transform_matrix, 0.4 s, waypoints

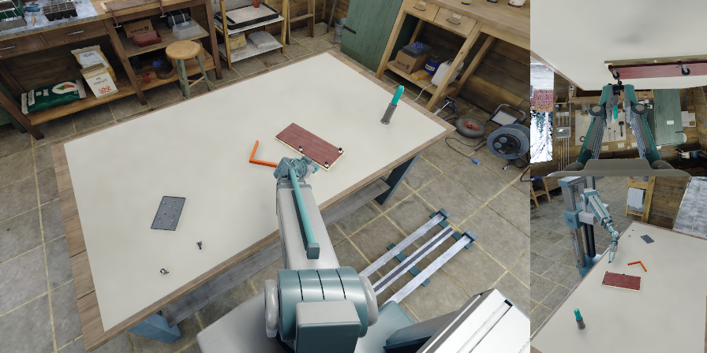R 483 -406 79, 17 -78 -60, 98 21 0, 14. Base. Camera 18 130 902, 51 -33 -79, -54 -84 0
matrix: -0.123 0.978 0.171 0.483 0.585 0.210 -0.783 -0.406 -0.801 0.004 -0.598 0.079; gripper: 0.014
base: 0.000 0.000 0.000

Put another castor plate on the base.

matrix: -0.172 0.981 0.092 0.553 0.923 0.193 -0.333 -0.475 -0.345 0.028 -0.938 0.093; gripper: 0.009
